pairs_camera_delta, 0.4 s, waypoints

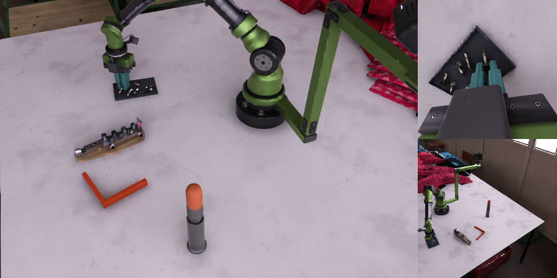R -298 -190 1391, 1 71 70, -94 -24 25, 11. Camera 858, -1 -71 -70

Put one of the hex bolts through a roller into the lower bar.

position x=+0 y=-12 z=-25 rotation rx=-1.5 ry=+4.8 rz=+1.7 grip=-3
